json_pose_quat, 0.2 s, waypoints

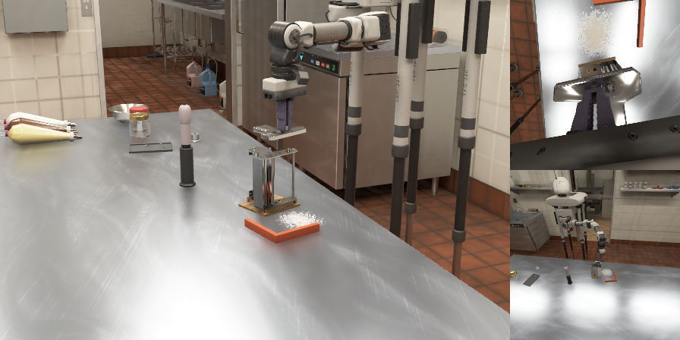R 678 484 232, 0 -1 -100, 94 35 -1, 7. Base. Camera 1357 2042 648, -34 -89 -30, -93 36 -1
{"arm": {"position": [0.678, 0.484, 0.232], "rotation": [0.002, 0.571, 0.821, -0.005], "gripper": 0.007}, "base": [0.000, 0.000, 0.000]}

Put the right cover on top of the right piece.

{"arm": {"position": [0.679, 0.493, 0.214], "rotation": [0.000, 0.572, 0.820, -0.001], "gripper": 0.000}}
